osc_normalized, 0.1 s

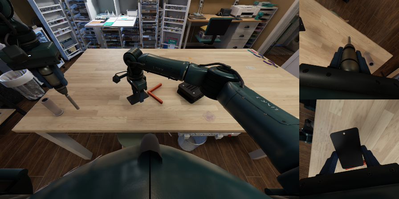R 495 63 868, -1 0 -100, 82 57 -1, 61. L 392 321 1037, 0 -1 -100, -34 94 -1, 33. Base. Head 0 48. Camera 108 2 1270, 67 0 -74, 0 -100 0

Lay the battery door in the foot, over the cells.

[0.000, 0.000, 0.000, 0.000, 0.000, 0.000, 0.07, 0.000, 0.000, 0.000, 0.000, 0.000, 0.000, 1.00, 0.000, -0.069, 0.000, 0.000, 0.000]
